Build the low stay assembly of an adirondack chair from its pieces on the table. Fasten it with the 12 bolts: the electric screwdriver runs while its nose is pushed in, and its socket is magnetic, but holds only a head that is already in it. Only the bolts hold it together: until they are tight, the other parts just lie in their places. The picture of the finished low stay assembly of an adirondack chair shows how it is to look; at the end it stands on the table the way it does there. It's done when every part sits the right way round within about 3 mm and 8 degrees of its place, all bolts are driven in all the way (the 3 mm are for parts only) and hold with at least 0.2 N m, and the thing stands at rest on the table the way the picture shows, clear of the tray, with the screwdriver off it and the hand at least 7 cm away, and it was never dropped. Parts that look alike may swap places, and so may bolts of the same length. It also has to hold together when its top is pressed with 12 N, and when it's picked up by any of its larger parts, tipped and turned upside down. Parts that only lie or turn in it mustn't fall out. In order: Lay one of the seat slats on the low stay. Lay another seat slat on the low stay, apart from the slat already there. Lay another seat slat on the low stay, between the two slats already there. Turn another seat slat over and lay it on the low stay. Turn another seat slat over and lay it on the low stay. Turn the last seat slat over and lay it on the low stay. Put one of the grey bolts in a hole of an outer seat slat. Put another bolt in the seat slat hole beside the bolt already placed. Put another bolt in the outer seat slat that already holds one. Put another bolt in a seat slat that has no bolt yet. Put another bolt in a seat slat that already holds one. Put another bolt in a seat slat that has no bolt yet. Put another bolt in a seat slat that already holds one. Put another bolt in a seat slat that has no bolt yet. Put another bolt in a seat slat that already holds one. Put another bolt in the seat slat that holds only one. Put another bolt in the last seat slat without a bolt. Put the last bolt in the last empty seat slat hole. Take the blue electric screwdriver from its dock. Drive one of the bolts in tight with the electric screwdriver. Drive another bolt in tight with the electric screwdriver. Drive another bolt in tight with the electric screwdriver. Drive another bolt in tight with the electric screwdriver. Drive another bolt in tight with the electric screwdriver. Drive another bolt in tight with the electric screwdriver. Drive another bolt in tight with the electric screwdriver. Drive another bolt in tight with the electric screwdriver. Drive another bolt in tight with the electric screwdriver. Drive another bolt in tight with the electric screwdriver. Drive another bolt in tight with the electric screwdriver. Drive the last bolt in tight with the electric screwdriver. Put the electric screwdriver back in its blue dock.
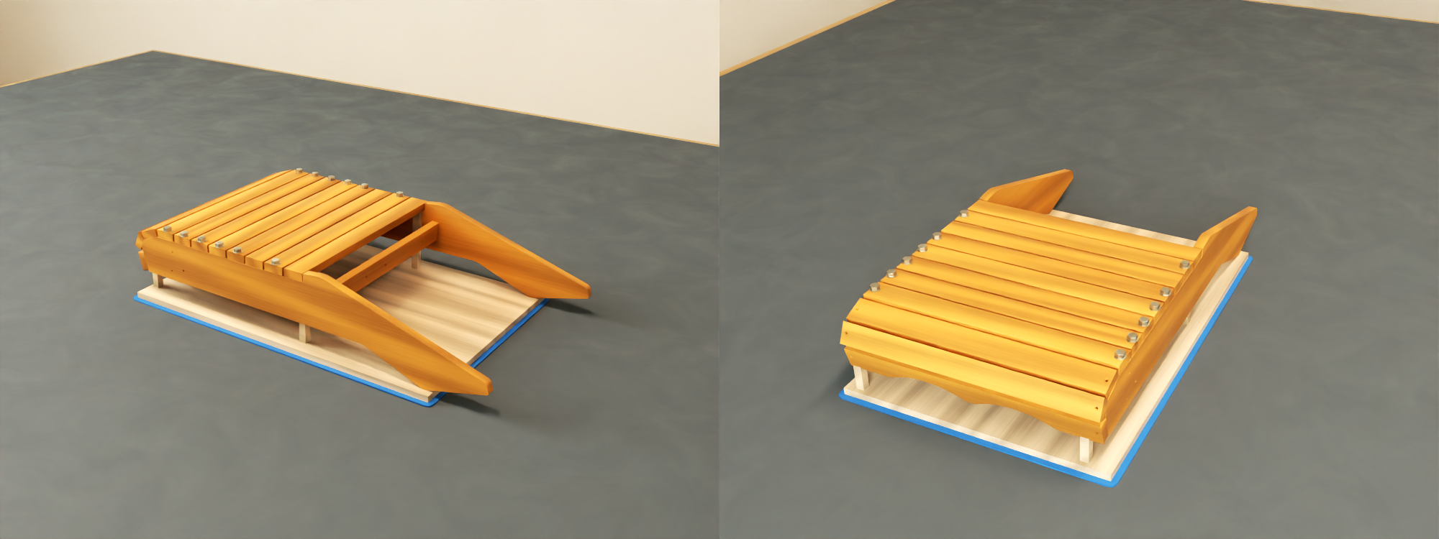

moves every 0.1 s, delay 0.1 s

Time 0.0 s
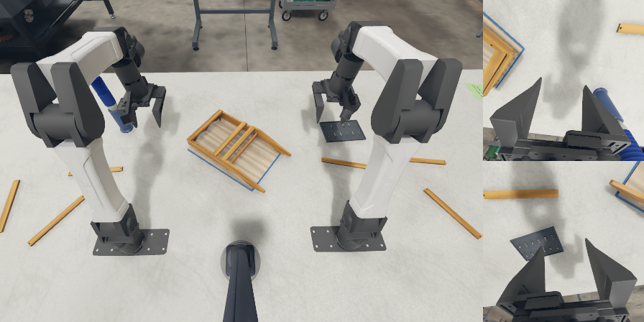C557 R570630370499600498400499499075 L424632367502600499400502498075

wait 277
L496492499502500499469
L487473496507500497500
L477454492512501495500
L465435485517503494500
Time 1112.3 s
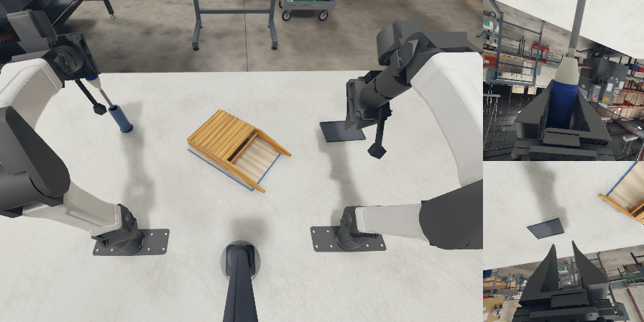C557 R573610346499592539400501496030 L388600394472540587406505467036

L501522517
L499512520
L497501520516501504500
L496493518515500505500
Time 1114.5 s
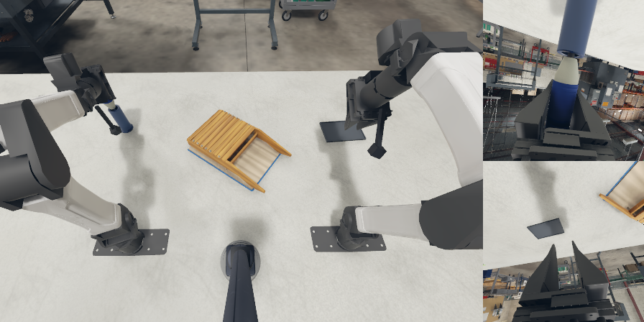C557 R573610346499592539400501496030 L388620394473541587405506468036

L497461515514501504500
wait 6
L496466515512500504500
L495478516510500503500
L494487517508500502500
L494490517507500502500
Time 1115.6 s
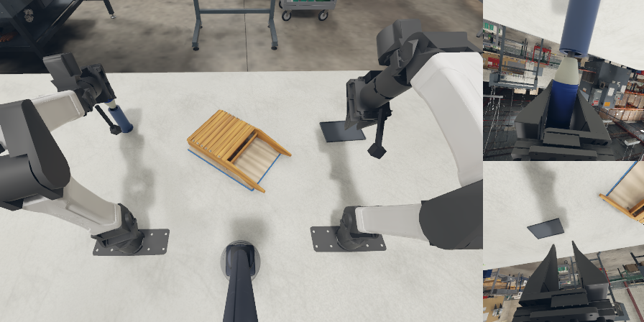C557 R573610346499592539400501496030 L388620395474541587405506469036

L495489517507500502500
L495482517
L496474517
L496468516512501504500
L496465516513501504500
L496464515
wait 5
L497467515512501504500
L499481509507500502500
L500494503502500500538
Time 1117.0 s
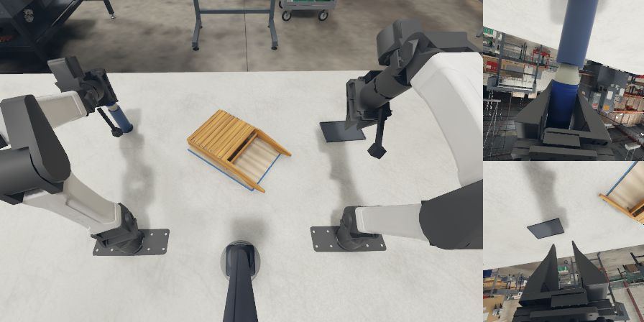C557 R573610346499592539400501496030 L388624395474544586405506469036

L500497502501500500500
L500498501
hold
hold
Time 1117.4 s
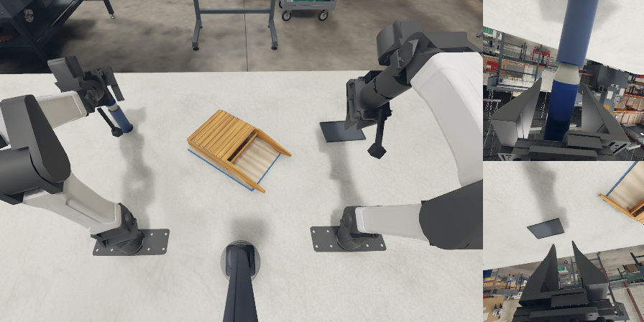C557 R573610346499592539400501496030 L388624395474544586405506468074

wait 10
L505498488499500500500
L510498470497500499500
L514497455
L517496444496500498500
L517497444
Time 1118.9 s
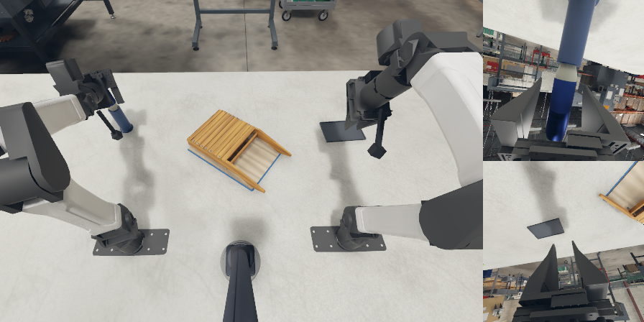C557 R573610346499592539400501496030 L390623387474545586405506468074

L516502448
L514509456496501499500
L511512465495501500500
L508511475496501500500
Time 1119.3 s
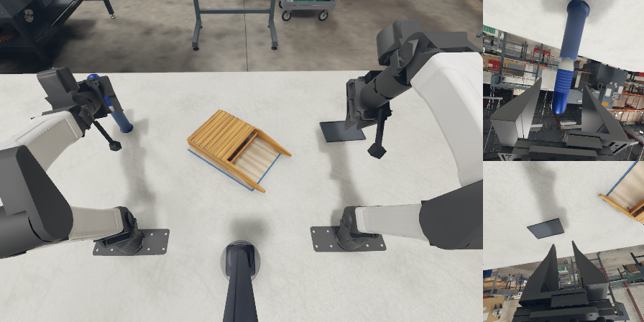C557 R573610346499592539400501496030 L394620376474544586405506468074

L506508485
L504504493499500500500
L501501499500500500500
L500500501
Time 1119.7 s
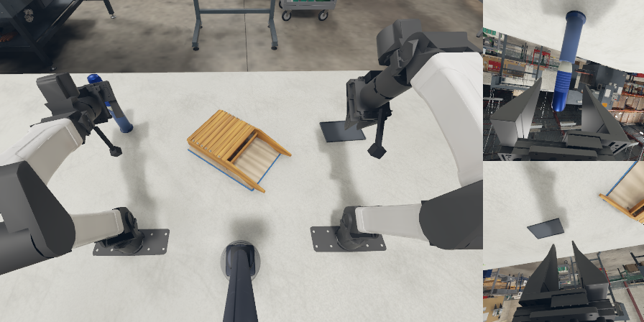C557 R573610346499592539400501496030 L395621374474544586405506468074

hold
hold
hold
hold
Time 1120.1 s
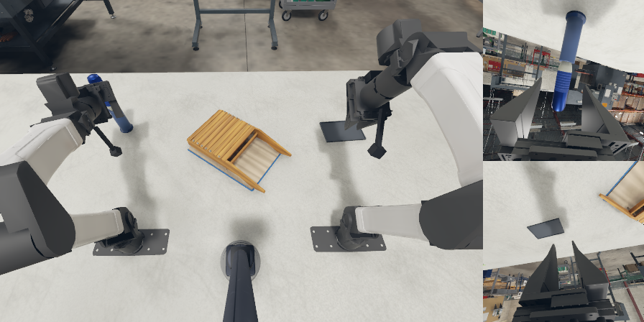C557 R573610346499592539400501496030 L395621374474544586405506468074

hold
hold
hold
hold
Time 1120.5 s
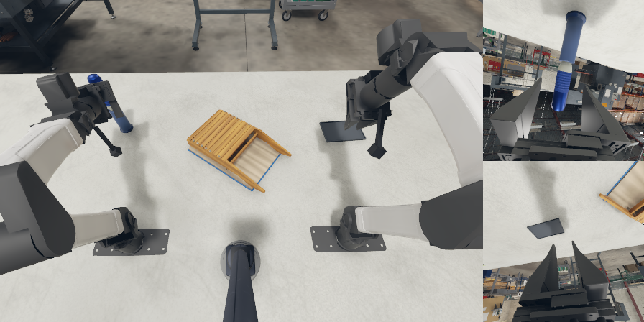C557 R573610346499592539400501496030 L395621374474544586405506468074

done
